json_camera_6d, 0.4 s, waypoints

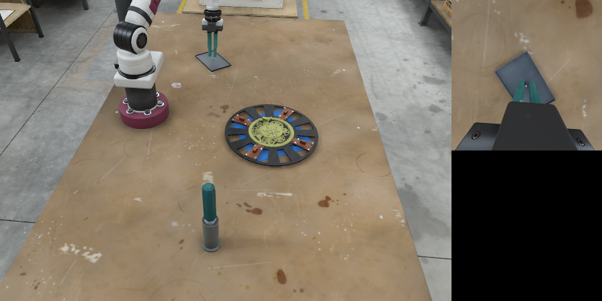R -56 -407 1528, -3 84 54, -99 -8 7, 10. Camera 1563, 0 -72 -69
{"arm": {"position": [-0.056, -0.407, 1.528], "rotation": [-0.099, 0.534, -0.840, -0.995, -0.077, 0.069], "gripper": 0.010}}

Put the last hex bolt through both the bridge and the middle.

{"arm": {"position": [-0.054, -0.401, 1.555], "rotation": [-0.110, 0.542, -0.833, -0.994, -0.083, 0.077], "gripper": 0.010}}
